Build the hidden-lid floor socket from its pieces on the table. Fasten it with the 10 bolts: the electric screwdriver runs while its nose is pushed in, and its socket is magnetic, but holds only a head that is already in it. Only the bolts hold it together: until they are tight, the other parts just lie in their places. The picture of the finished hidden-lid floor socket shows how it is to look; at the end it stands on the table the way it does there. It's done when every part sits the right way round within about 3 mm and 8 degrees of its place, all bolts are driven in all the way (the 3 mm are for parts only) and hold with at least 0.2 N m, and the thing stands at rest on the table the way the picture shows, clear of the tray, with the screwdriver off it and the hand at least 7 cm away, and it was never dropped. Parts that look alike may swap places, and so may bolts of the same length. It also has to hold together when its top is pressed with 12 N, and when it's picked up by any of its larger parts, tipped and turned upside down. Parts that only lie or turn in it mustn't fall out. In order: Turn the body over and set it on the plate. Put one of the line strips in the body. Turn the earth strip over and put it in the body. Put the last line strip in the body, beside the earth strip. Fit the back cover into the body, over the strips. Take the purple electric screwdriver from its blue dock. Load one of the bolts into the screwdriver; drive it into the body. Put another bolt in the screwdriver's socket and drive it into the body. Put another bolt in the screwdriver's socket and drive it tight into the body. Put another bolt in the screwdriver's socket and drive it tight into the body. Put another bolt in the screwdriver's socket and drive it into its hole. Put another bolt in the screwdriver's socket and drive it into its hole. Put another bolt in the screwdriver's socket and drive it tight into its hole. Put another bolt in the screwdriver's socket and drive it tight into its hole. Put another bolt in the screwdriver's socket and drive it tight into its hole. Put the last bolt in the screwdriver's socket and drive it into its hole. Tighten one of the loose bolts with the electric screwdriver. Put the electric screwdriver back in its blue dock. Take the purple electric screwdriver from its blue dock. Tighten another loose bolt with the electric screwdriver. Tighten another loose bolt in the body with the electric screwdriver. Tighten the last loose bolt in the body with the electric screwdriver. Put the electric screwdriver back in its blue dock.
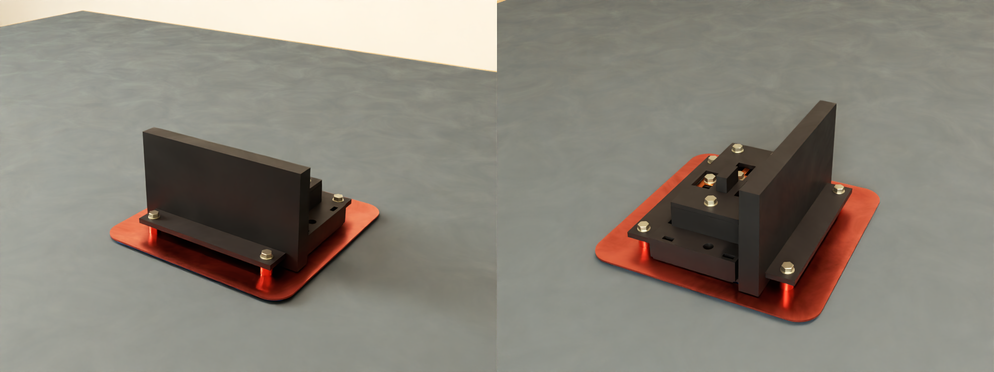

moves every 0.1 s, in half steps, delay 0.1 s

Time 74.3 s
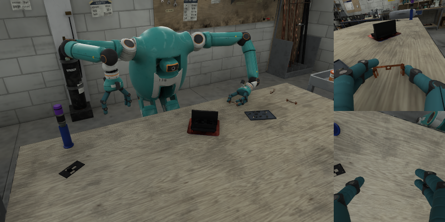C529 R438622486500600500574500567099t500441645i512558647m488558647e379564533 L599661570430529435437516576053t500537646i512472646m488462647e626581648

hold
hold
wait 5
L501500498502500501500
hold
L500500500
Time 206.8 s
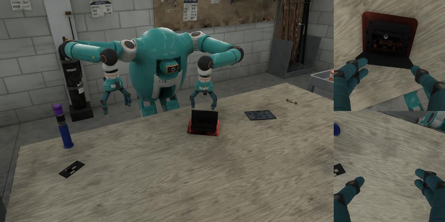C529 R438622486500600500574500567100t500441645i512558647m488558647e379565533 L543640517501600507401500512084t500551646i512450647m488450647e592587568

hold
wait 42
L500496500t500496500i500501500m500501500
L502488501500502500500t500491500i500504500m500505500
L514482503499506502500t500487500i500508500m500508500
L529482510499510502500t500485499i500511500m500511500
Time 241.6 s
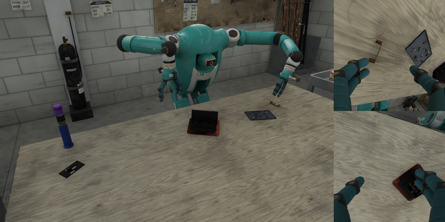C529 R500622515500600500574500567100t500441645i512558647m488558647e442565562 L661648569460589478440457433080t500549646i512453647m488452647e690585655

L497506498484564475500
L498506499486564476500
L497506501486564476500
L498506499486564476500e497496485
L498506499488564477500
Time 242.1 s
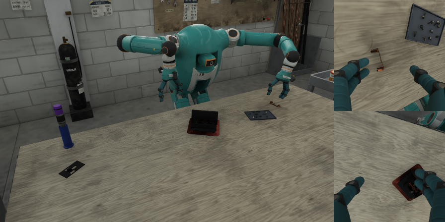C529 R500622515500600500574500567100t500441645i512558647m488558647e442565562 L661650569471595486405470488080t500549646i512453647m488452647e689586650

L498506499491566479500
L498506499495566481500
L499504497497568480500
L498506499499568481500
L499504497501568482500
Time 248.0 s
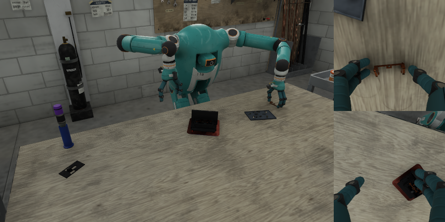C529 R500622515500600500574500567100t500441645i512558647m488558647e442565562 L662664569500600499469501595075t500546646i512454647m488454646e686592639

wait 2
Lt500499500i500501500m500502500
Lt500490500i500510500m500510500
Lt500488500i500512500m500512500
Lm500512500
L498506499t500489500i500510500m500505500
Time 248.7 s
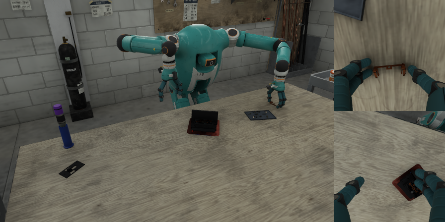C529 R500622515500600500574500567100t500441645i512558647m488558647e442565562 L662664569500600499469501595062t500542646i512462647m488462647e686593639

Lt500501500i500505500m500499500
Lt500499500i500501500m500501500
Lt500496499i500500499m500505499
Lt500491499i500502499m500508499
Lt500490499i500505499m500508499
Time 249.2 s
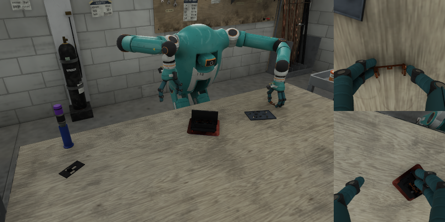C529 R500622515500600500574500567100t500441645i512558647m488558647e442565562 L661664568500600499469501595059t500541645i512467646m488463646e686593638

hold
Lt500490499i500505500m500509499
Lt500490499
Lm500510499
Lt500489499i500502500
hold
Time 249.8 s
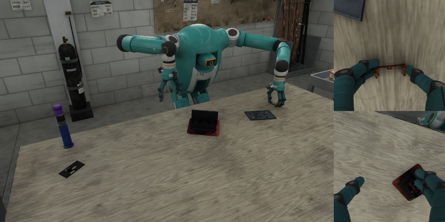C529 R500622515500600500574500567100t500441645i512558647m488558647e442565562 L661664568500600499469501595054t500540645i512474646m488463646e686593638

Lm500511499
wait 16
L500502500
L500494500500498500500
L499484497500492500500e503486499
L501476498500480504500t500491499
L502474501500466509500m500513498
L503478499500450512500
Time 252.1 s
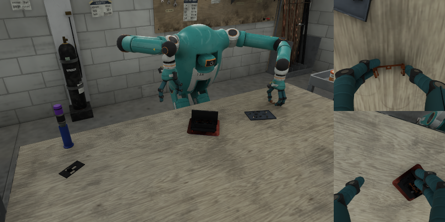C529 R500622515500600500574500567100t500441645i512558647m488558647e442565562 L661661568498600499462500592053t500538645i512474646m488462647e686591639

L500488500501438514500
L500492500503432515500
L501494503503432515500
L499496502505430516500
L496498502509430517500
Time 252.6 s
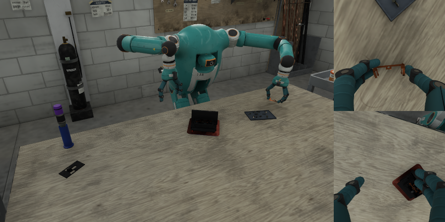C529 R500622515500600500574500567100t500441645i512558647m488558647e442565562 L661657568485599495414490551053t500538645i512474646m488462647e688590643

L496500502512432519500
L496500502514432520500
L496500502515432518500
L496498502517434519500e501494507
L497498501519434520500
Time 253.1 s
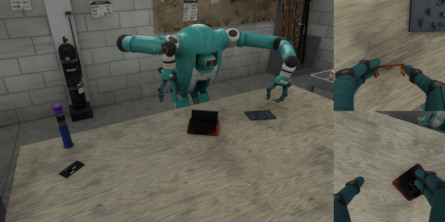C529 R500622515500600500574500567100t500441645i512558647m488558647e442565562 L660657569473596494404472493052t500538645i512474646m488462647e688591645

L497498501520434518500
L494502503520432518500
L495500504521434519500
L495500504525436521500
L496498502528438520500
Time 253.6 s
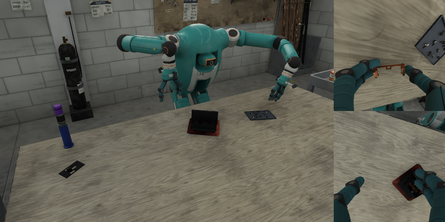C529 R500622515500600500574500567100t500441645i512558647m488558647e442565562 L658657569460591490435464433052t500538645i512474646m488462647e689590648

L496498502529440521500
L498500503531438522500
L498500503531438522500
L495498504531440522500
L494500503534442521500
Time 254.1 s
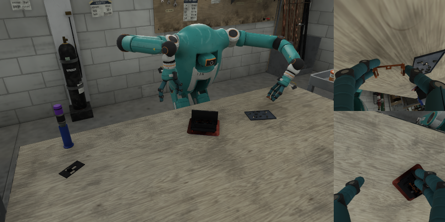C529 R500622515500600500574500567100t500441645i512558647m488558647e442565562 L657656570447584487498484401052t500538645i512474646m488462647e689591651

L495502502537444523500
L496500502539446524500e501496498
L496500502542446524500
L497498501542448524500
L496498502544448525500
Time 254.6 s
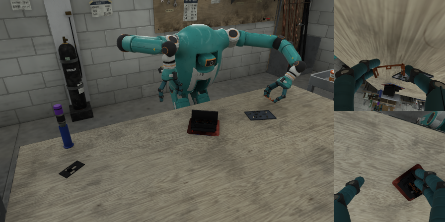C529 R500622515500600500574500567100t500441645i512558647m488558647e442565562 L655656571436575486548525416052t500538645i512474646m488462647e689591651

L495500504544448525500
L496500502544450525500
L496500502547452527500
L496500502550454526500
L495500502550456526500
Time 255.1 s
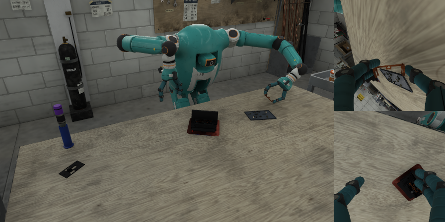C529 R500622515500600500574500567100t500441645i512558647m488558647e442565562 L654655571427566483566563459052t500538645i512474646m488462647e689591651

L495500502551458527500
L494500503553460528500
L495500502554460526500
L495500502554460526500
L496500502553460528500
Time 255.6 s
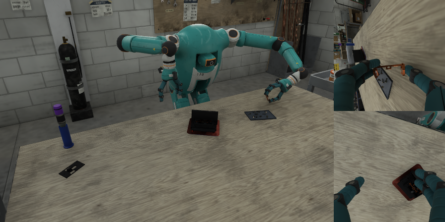C529 R500622515500600500574500567100t500441645i512558647m488558647e442565562 L653655572418555482551583522052t500538645i512474646m488462647e689593650

L496502502553464528500
L496502502556468527500
L497502501558470528500
L499504502559472529500
L500508500561472530500
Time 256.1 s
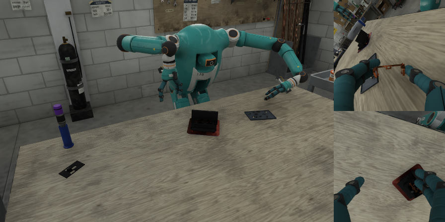C529 R500622515500600500574500567100t500441645i512558647m488558647e442565562 L652655572412542479514566574052t500538645i512474646m488462647e688595649

L500510500559474526500
L500516500549478523500
L502520501538484519500e494512485
L502522501525490512500
L500518500513494505500t500492499
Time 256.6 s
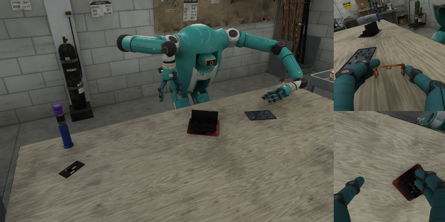C529 R500622515500600500574500567100t500441645i512558647m488558647e442565562 L652659572407530477482520596052t500538645i512474646m488462647e686599644

L500512500
L500504500502500501500
hold
hold
hold
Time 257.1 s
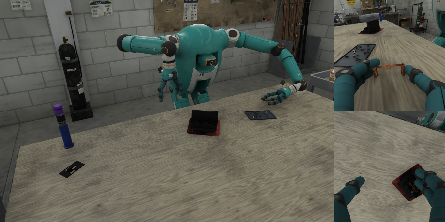C529 R500622515500600500574500567100t500441645i512558647m488558647e442565562 L652661572407529477481515597053t500538645i512474646m488462647e686600644

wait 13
L500502500
L501504498
L503506499497500501500
L503506502496500502500
L503508502498500503500
L502510501
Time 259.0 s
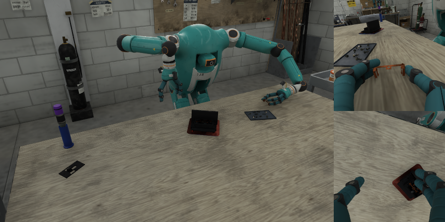C529 R500622515500600500574500567100t500441645i512558647m488558647e442565562 L652662572407528476480516597053t500538645i512474646m488462647e686602643

L500510500
L500508500
L500508500
L500500500
L500498500500500500500m500513498
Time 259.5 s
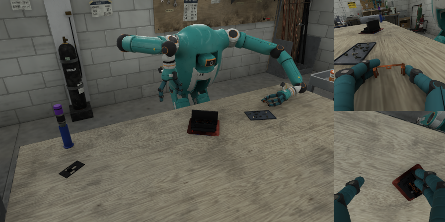C529 R500622515500600500574500567100t500441645i512558647m488558647e442565562 L652664572407527476480517597052t500538645i512474646m488462647e685604642

hold
L500500500
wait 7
Lt500496500m500507499
Lt500501500m500501500
Lt500501500i500498500m500498500
Lt500503500i500497500m500497500
Lt500503500i500495500m500496500
Lt500508500i500487500m500492500
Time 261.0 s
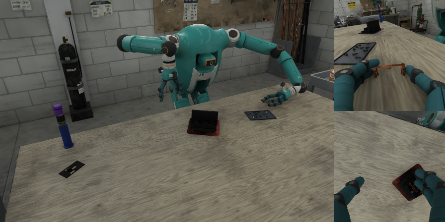C529 R500622515500600500574500567100t500441645i512558647m488558647e442565562 L652664572407527476480517597057t500541646i512473646m488460647e685604643

Lt500508500i500482501m500492500
Lt500505500m500495500
Lt500502500
Li500496500
L500496500i500498500
